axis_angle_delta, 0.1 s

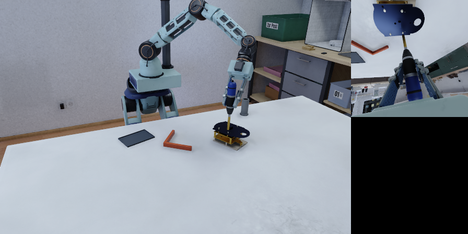R 649 167 218, 45 -54 -71, 76 65 -1, 34. Base. Camera 1581 -430 663, -85 32 -43, 35 93 -1

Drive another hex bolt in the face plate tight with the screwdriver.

position: -0.2 0.0 0.2; rotation: 0.82 0.36 -0.44 0.1; gripper: 2.0
base: 0.0 0.0 0.0
